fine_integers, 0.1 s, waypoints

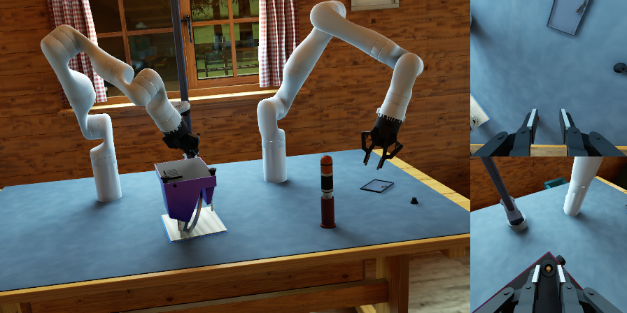R 333 4 233, -58 33 -75, 50 87 1, 23. L 440 583 160, -2 -35 -94, 43 84 -33, 33. Camera 1786 22 599, -96 8 -27, 11 99 -8
33291,364,23334,-6210,-23467,-2451,2315,43994,58348,16046,6692,29568,-5464,3333

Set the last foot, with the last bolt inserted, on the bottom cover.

33225,419,23362,-6271,-23483,-2489,4,44544,61224,14256,8516,29289,-4237,3347
